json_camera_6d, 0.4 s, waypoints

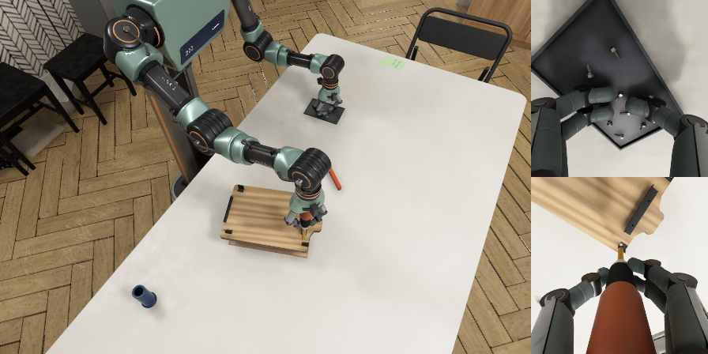R 105 119 943, 4 58 81, 92 -34 20, 18, tips 0 -18 145, 12 17 146, -12 18 146. L 257 -272 1474, 5 55 83, 92 -35 17, 11, tips 0 15 129, 12 -13 130, -12 -13 130. Base. Camera 1088, -5 -56 -83
{"right": {"position": [0.105, 0.119, 0.943], "rotation": [-0.396, -0.739, 0.545, 0.918, -0.343, 0.201], "gripper": 0.018, "thumb": [0.000, -0.018, 0.145], "index": [0.012, 0.017, 0.146], "middle": [-0.012, 0.018, 0.146]}, "left": {"position": [0.257, -0.272, 1.474], "rotation": [-0.387, -0.757, 0.526, 0.921, -0.350, 0.173], "gripper": 0.011, "thumb": [0.000, 0.015, 0.129], "index": [0.012, -0.013, 0.130], "middle": [-0.012, -0.013, 0.130]}, "base": [0.000, 0.000, 0.000]}

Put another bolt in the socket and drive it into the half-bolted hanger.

{"right": {"position": [0.106, 0.118, 0.942], "rotation": [-0.396, -0.739, 0.545, 0.918, -0.343, 0.201], "gripper": 0.004, "thumb": [0.000, 0.014, 0.127], "index": [0.012, -0.007, 0.135], "middle": [-0.012, -0.009, 0.133]}, "left": {"position": [0.257, -0.272, 1.475], "rotation": [-0.388, -0.757, 0.525, 0.920, -0.351, 0.173], "gripper": 0.001, "thumb": [0.000, 0.010, 0.129], "index": [0.012, -0.008, 0.130], "middle": [-0.012, -0.008, 0.130]}, "base": [0.000, 0.000, 0.000]}
